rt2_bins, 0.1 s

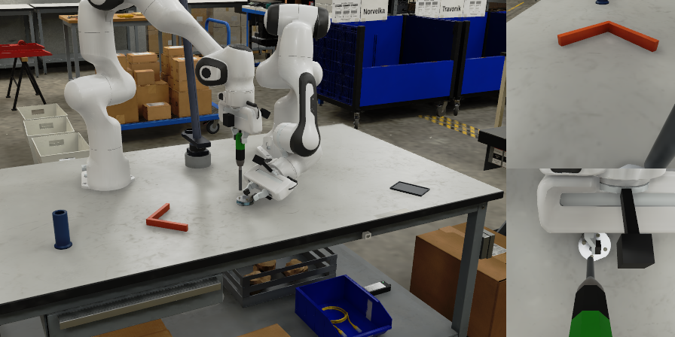R 411 -16 222, 1 0 -100, 99 12 1, 27. L 445 9 40, 11 -91 -39, -99 -12 0, 39. Camera 1992 -768 749, -84 42 -34, 45 89 1

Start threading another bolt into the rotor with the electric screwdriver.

0 129 127 128 128 128 128 254 128 128 128 128 128 128 128
